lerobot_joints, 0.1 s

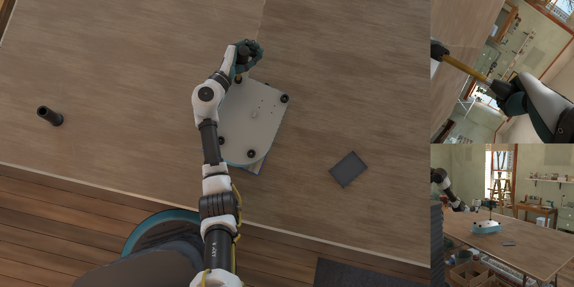R joints 29 12 52 -75 -44 8, 599 -495 245, 0 -98 -18, 100 0 -1, 0, tips 16 42 122, 21 49 125, 5 44 122, -13 47 121, -27 60 109. Torso joints 444. Base. Camera 191 -241 1259, 18 -6 -98, -28 -96 0
{"j1.pos": 28.9, "j2.pos": 12.4, "j3.pos": 52.5, "j4.pos": -75.3, "j5.pos": -44.4, "j6.pos": 8.5, "grip.pos": 0, "thumb_x.pos": 15.9, "thumb_y.pos": 42.5, "thumb_z.pos": 122.2, "index_x.pos": 21.4, "index_y.pos": 49.0, "index_z.pos": 124.8, "middle_x.pos": 4.5, "middle_y.pos": 44.0, "middle_z.pos": 122.3, "ring_x.pos": -12.5, "ring_y.pos": 46.7, "ring_z.pos": 121.3, "little_x.pos": -26.9, "little_y.pos": 60.2, "little_z.pos": 108.7, "t1.pos": 443.8, "forward.pos": 0.0, "left.pos": 0.0, "turn_left.pos": 0.0}

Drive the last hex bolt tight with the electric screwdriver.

{"j1.pos": 29.4, "j2.pos": 12.5, "j3.pos": 51.7, "j4.pos": -75.1, "j5.pos": -44.1, "j6.pos": 8.7, "grip.pos": 0, "thumb_x.pos": 23.1, "thumb_y.pos": 60.6, "thumb_z.pos": 115.2, "index_x.pos": 18.4, "index_y.pos": 25.9, "index_z.pos": 112.3, "middle_x.pos": 4.3, "middle_y.pos": 42.1, "middle_z.pos": 120.7, "ring_x.pos": -12.6, "ring_y.pos": 47.4, "ring_z.pos": 121.1, "little_x.pos": -26.8, "little_y.pos": 59.8, "little_z.pos": 108.6, "t1.pos": 443.8, "forward.pos": 0.0, "left.pos": 0.2, "turn_left.pos": 0.0}
